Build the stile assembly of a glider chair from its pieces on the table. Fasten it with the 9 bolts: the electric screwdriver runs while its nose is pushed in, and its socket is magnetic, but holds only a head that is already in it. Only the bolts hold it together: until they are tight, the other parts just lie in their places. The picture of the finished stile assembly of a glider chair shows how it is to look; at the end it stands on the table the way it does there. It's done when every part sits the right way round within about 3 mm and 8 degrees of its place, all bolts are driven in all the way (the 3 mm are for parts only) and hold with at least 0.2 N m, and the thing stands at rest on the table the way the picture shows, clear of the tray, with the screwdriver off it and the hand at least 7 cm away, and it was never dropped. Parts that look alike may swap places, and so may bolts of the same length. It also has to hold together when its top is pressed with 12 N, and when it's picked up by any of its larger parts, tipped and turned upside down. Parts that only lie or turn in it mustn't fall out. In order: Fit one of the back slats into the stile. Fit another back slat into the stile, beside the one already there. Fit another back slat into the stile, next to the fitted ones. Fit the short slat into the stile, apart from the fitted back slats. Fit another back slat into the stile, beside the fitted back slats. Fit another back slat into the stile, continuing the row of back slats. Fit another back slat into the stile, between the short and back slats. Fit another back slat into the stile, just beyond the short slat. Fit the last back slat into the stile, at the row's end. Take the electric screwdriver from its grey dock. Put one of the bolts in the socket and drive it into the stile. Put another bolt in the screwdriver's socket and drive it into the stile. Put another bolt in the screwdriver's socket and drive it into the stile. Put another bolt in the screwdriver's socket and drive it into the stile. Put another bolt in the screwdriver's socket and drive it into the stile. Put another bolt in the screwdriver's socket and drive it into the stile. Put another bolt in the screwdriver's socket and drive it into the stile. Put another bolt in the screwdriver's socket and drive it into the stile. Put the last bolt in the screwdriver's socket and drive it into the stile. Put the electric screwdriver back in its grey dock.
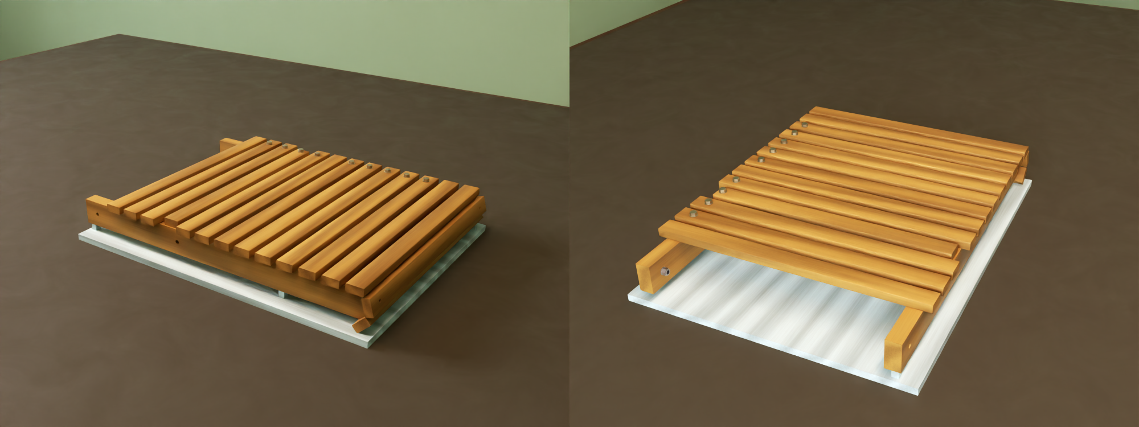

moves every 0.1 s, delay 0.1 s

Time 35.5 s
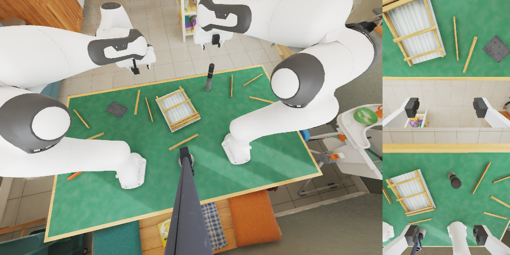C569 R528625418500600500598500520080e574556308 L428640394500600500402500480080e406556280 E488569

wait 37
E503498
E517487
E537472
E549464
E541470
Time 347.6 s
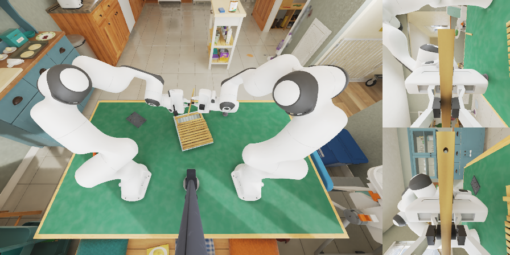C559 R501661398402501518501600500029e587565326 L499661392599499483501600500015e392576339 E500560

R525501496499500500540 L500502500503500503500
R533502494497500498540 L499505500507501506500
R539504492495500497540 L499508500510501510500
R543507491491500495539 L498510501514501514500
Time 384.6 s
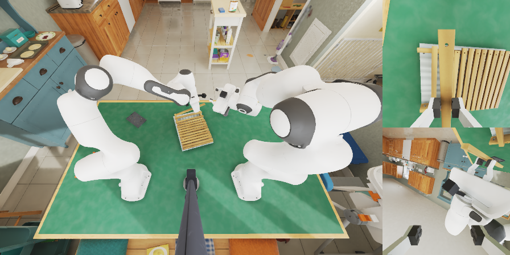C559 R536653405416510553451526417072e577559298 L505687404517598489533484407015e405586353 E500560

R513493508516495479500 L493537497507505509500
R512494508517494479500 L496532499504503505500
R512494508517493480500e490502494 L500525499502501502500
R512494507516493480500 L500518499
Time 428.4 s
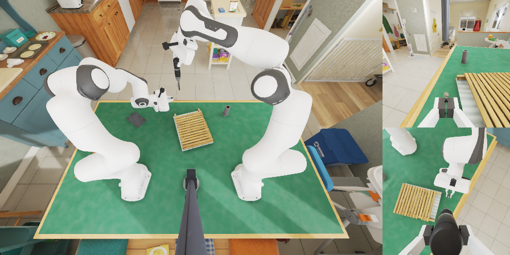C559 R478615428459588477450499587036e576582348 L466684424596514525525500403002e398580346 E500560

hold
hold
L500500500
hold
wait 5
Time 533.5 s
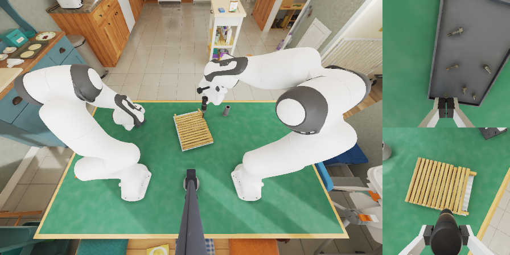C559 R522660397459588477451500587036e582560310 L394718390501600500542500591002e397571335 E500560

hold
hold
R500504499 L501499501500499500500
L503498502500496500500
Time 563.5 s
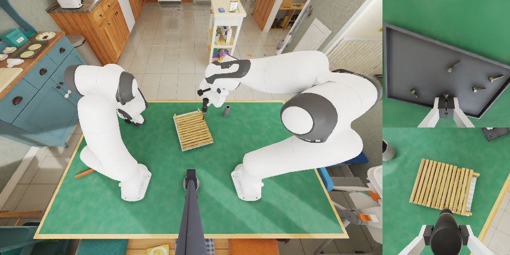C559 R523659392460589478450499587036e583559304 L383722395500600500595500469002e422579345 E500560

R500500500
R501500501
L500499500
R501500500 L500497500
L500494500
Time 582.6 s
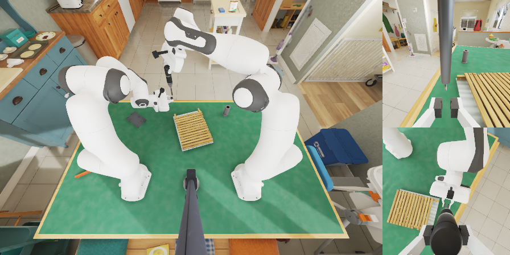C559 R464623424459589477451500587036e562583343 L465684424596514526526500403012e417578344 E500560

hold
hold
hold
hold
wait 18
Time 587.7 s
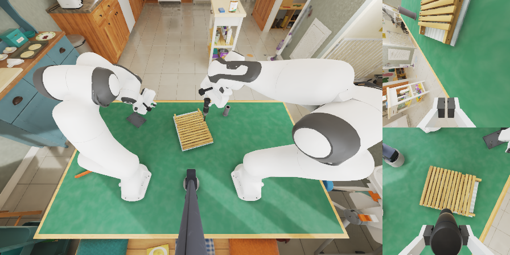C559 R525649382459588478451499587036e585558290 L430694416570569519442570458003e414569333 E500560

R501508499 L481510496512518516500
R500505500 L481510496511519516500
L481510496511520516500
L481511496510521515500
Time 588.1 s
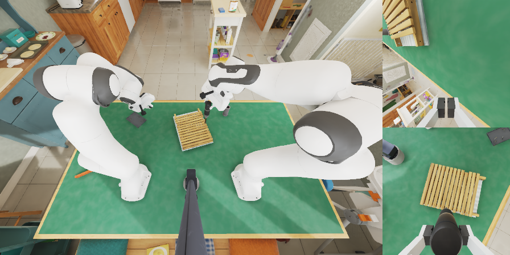C559 R526654381460589477450500587036e585558291 L421699415557581515420559490003e414569333 E500560

L481511495509521515500
L480512495508521515500
L481511496507522514500
L480512496506522514500
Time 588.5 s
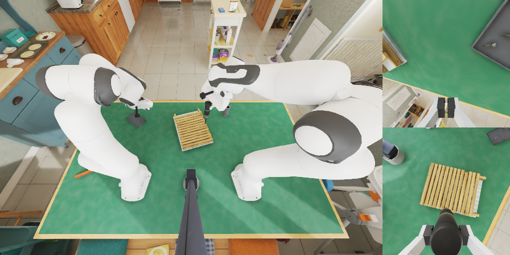C559 R526654381460589477451500587036e585558291 L413703413542590512411539525003e415570334 E500560

L480512496505523514500e506505506
L480512495504523514500
L480512495503524513500
L480513496502524513500
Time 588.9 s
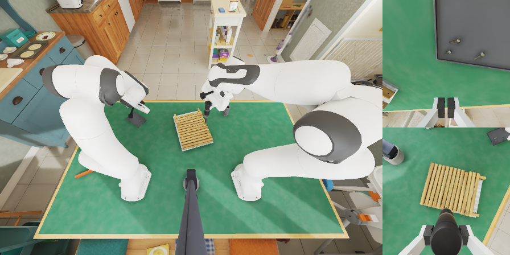C559 R526654381460589477451500587036e585558291 L404708411526596507420518558003e416572337 E500560

L481513496501524513500
L482512495500523512500
L483511496500520511500
L486510496500516509500
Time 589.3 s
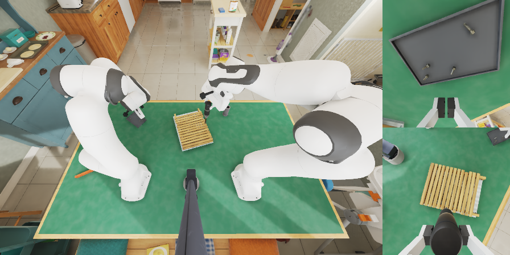C559 R526654381460589477451500587036e585558291 L396713409510599502445504583003e417575341 E500560

L491506498499512506500
L494503499499507504500
L498501500
hold
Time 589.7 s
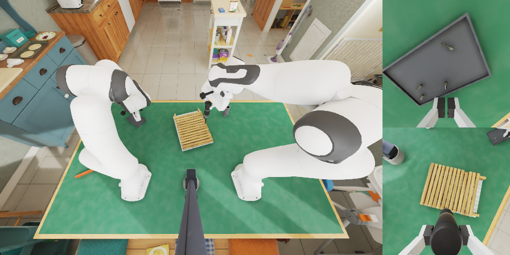C559 R526654381460589477451500587036e585558291 L391716408501600500461500592003e419577343 E500560

hold
hold
hold
hold
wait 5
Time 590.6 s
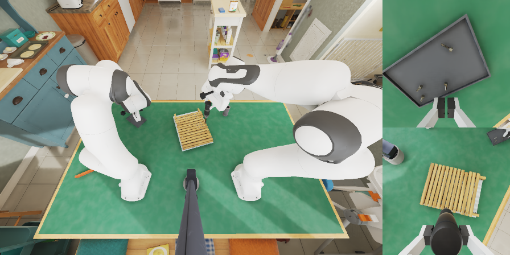C559 R526654381460589477451500587036e585558291 L391716408500600500461500592003e419577343 E500560

hold
hold
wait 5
L500503500
R500501501 L500507500500499500500
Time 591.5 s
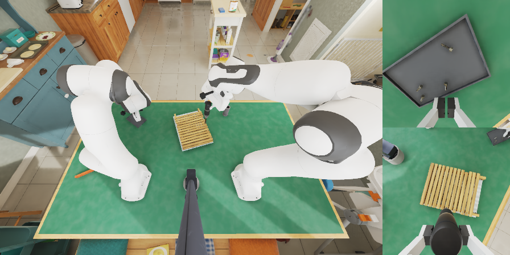C559 R526654381460589477451500587036e585558291 L391716408500600500461500592003e419577343 E500560

R501502501 L500510500500498500500
R501503501 L500511500500497500500
R501503501 L501509500
R501503501 L501505500
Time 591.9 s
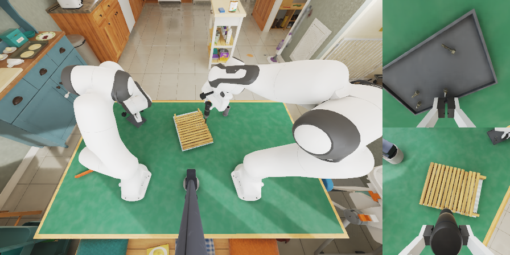C559 R526655382460589477451500587036e585558292 L391721408500600500458500591003e419579346 E500560

R501502501 L499501500
R500502500 L497500499
R500502500 L495500498
R500502500 L495500498e501501501
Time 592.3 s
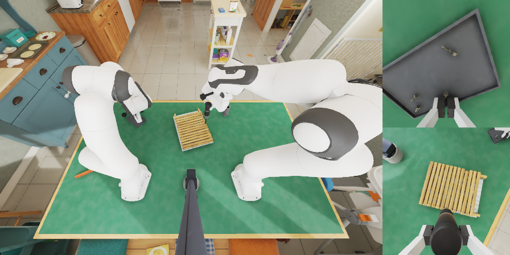C559 R526657382460589477451500587036e585558293 L391721408500600500458500591003e419580347 E500560

R500501500 L495500498
R500501500 L495501498500500500506
L495500498
L498500498
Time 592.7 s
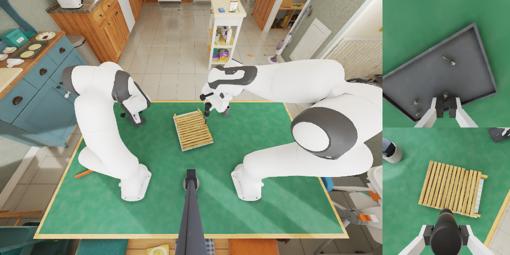C559 R526658382460589477451500587036e585558293 L388721407500600500458500591008e418580347 E500560

hold
L500500500
L501500501
hold
L501501501
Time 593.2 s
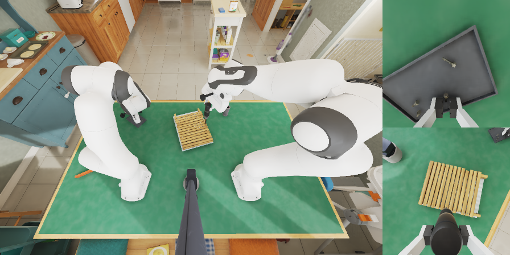C559 R526658382460589477451500587036e585558294 L388721407500600500458500591009e418580347 E500560

L501502501
L501502500
L500502500
L500502500
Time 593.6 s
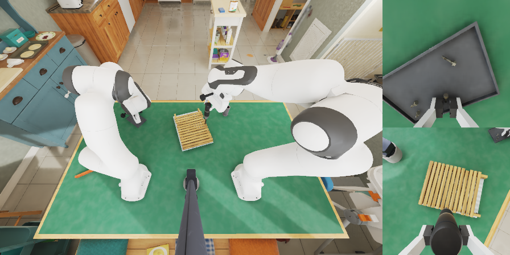C559 R526658382460589477451500587036e585558294 L389722407500600500458500591009e418580347 E500560

hold
L500502500
hold
hold
L500503500
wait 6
R500500500 L500502500
hold
R500500500 L500501500
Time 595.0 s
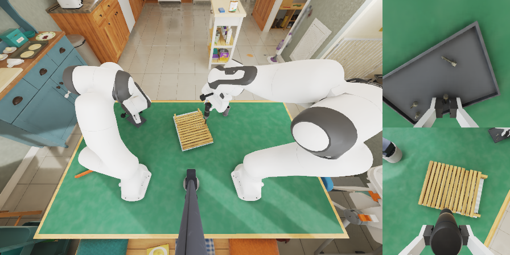C559 R526658382460589477451500587036e585558294 L388722407500600500458500591009e418580348 E500560

hold
hold
hold
hold
hold
hold
L500500500
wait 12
L500499500
hold
hold
hold
hold
hold
hold
L500500500500500500491
R500500500
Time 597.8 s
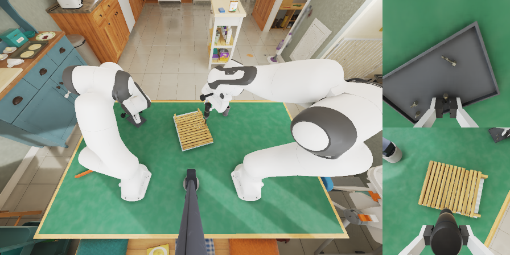C559 R526658382460589477451500587036e585558294 L389722407500600500458500591009e418580347 E500560

hold
R499500501
R499500501
R500500501
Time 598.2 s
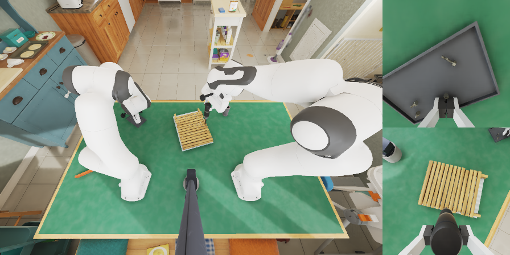C559 R526659382460589477451500587036e585558294 L389722407500600500458500591002e418580347 E500560

R501500500
hold
R501500500 L500499500
L500496500
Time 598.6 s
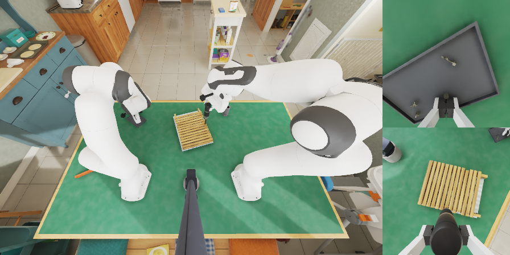C559 R526659382460589477451500587036e585558294 L389722407500600500458500591002e418580347 E500560

R500500500 L500493500
R499500499 L500491500
L501493500
R500501499
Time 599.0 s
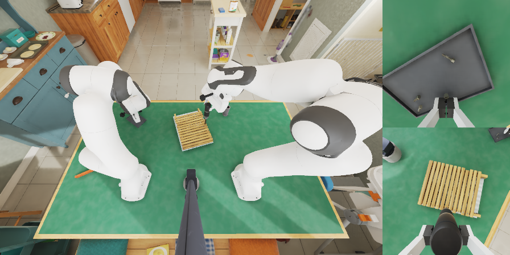C559 R526659382460589477451500587036e585558294 L389719407500600501458500591002e418579345 E500560

L500499499
R501501499500500500500
hold
hold
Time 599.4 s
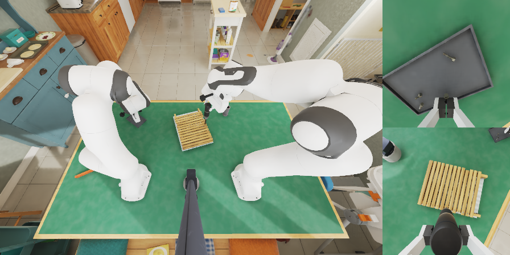C559 R526659382459589478451499587036e585558294 L389719407500600500458500591002e418578345 E500560

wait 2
R499501499
hold
R500500499
hold
R502501500
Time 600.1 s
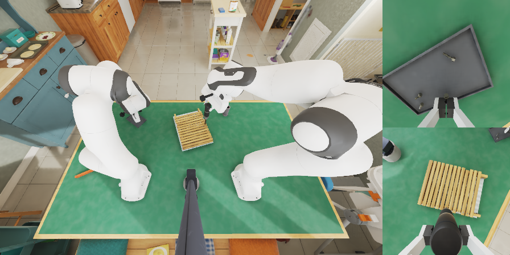C559 R526659382460589478451499587036e585558294 L389719407500600500458500591002e418578345 E500560

hold
R501501499
hold
R499500499
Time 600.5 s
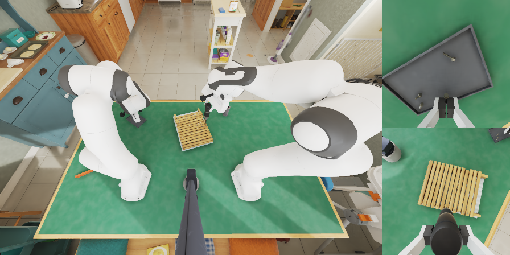C559 R527659382459589478451499587036e585558293 L389719407500600500458500591002e418578345 E500560

R498500500
hold
hold
R500500501
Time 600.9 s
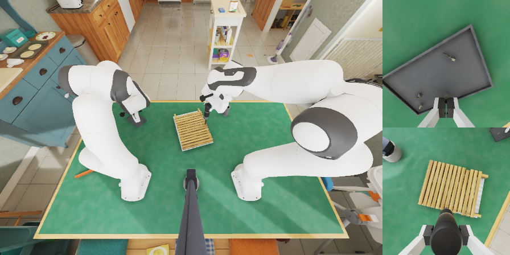C559 R526659381460589478451499587036e585558294 L389719407500600500458500591002e418578345 E500560

hold
R501500501
hold
hold
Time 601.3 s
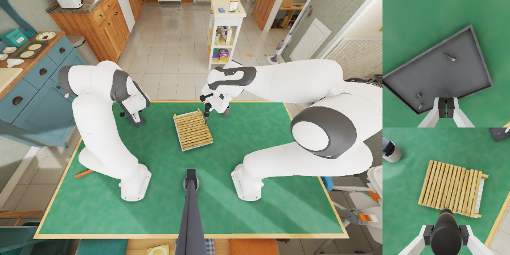C559 R526659382460589477450500587036e585558294 L389719407500600500458500591002e418578345 E500560

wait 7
R500501500
R500503500
R500504500
R500504500
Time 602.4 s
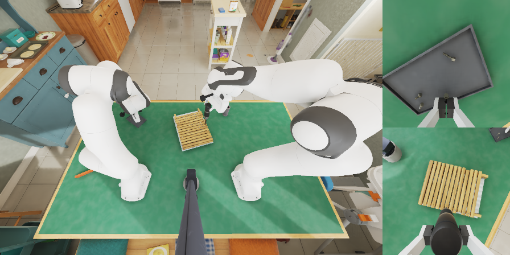C559 R526659382460589477451500587036e585558294 L389719407500600500458500591002e418578345 E500560

R500504500
R500505500
hold
R500504500
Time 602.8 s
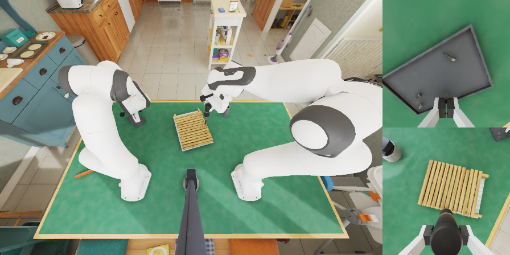C559 R526660382460589477451500587036e585558295 L389719407500600500458500591002e418578345 E500560

R500505500
hold
R500505499
hold
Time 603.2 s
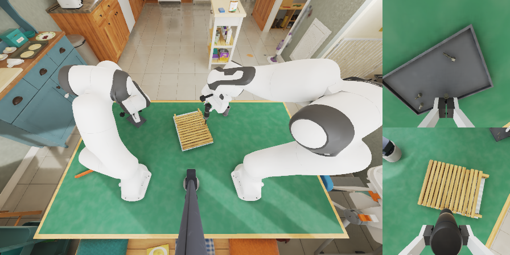C559 R526660382460589477450500587036e585558295 L389719407500600500458500591002e418578345 E500560

hold
hold
hold
hold
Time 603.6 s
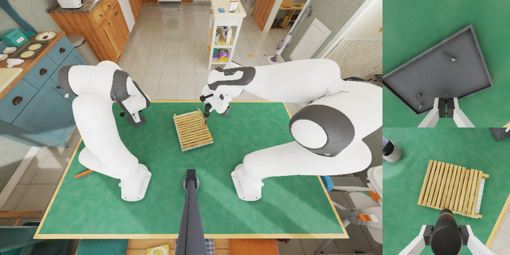C559 R526660382460589477451500587036e585558295 L389719407500600500458500591002e418578345 E500560

R500505500 L500500500500499500500
L503498501500497498500
R500506499 L506496502500493496500
L511493503501488494500
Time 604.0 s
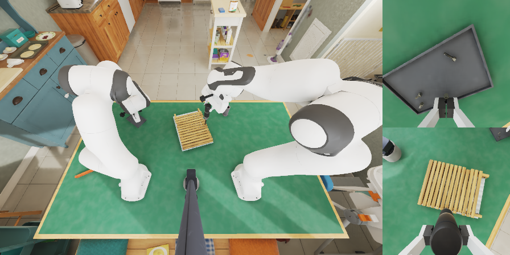C559 R526660382460589477450500587036e585558295 L389718407501600500456500590002e418578345 E500560

L515492503501483492500
L520489504500479490500
L522488506499477488500
L523487506499476487500
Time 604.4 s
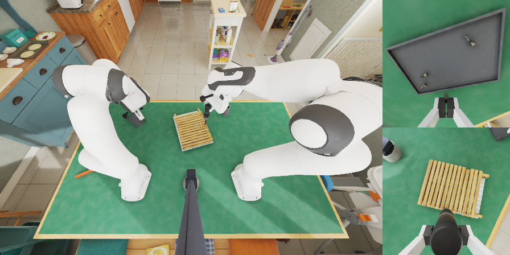C559 R526661382460589477451500587036e585558295 L395715409512599503436505577002e417575342 E500560

L522487505498476487500
L522487505497477486500
L523488505496477486500
R499506500 L523488505495477486500
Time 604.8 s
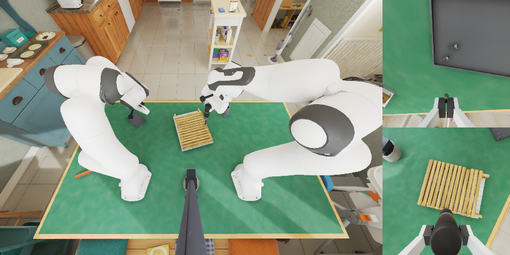C559 R526661382460589477451500587036e585558295 L405709411529595507416522549002e415572338 E500560

L523488506494478486500
R500505499 L522488506493479486500
L522488505492479485500
L522488505491479485500
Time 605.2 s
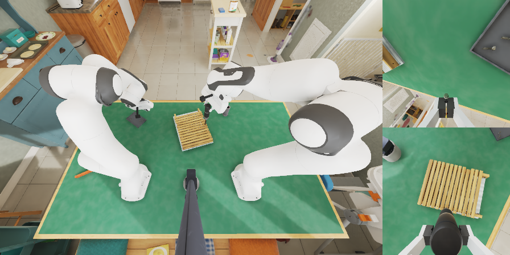C559 R526661382460589477450500587036e585558296 L414705413543590511411540520002e415571336 E500560

L523489504490480485500
L523490504489481485500
L522490505489481484500
R500505500 L522490506488482484500
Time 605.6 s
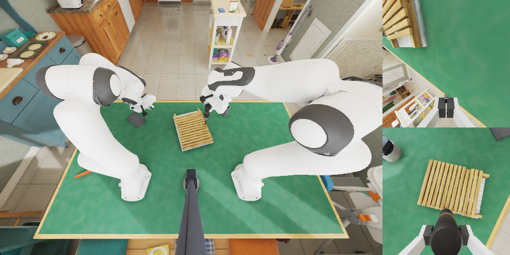C559 R526661382460589477451500587036e585558295 L425700415559579515423561482002e414570334 E500560

L522490506487482484500
L522491505486483484500e504502502
L522491505485484483500
L522491504485485483500
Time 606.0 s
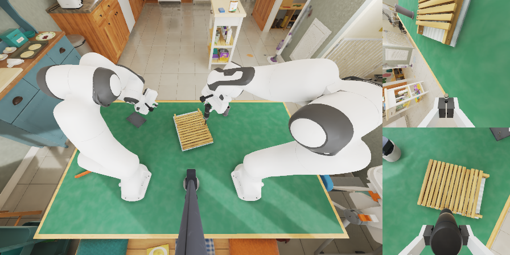C559 R526661382460589477451500587036e585558296 L434695418572567519448570450002e415570335 E500560

L521491504484486483500
L521492505484487483500
R499505499 L522493505483488483500
L522493505482489483500
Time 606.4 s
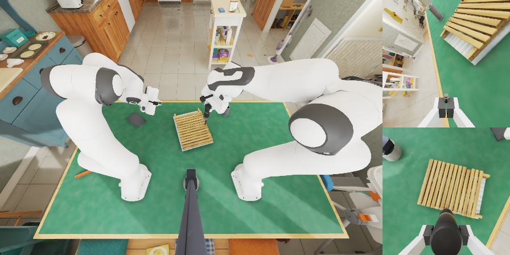C559 R526661382460589477450500587036e584558296 L444692419582553521479563426002e415571336 E500560

L521492505482489483500
L521492505482490483500
L521492505482491482500
L521493504481493482500
